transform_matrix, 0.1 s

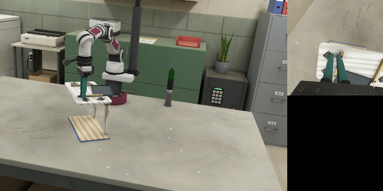R 536 7 207, -1 -1 -100, -77 -64 1, 9. Camera 1778 473 669, -94 -15 -32, -19 98 9
matrix: 0.635 -0.772 -0.007 0.536 -0.772 -0.635 -0.009 0.007 0.003 0.011 -1.000 0.207; gripper: 0.009

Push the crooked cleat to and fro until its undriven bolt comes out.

matrix: 0.636 -0.772 -0.006 0.536 -0.772 -0.636 -0.011 0.007 0.004 0.011 -1.000 0.207; gripper: 0.027
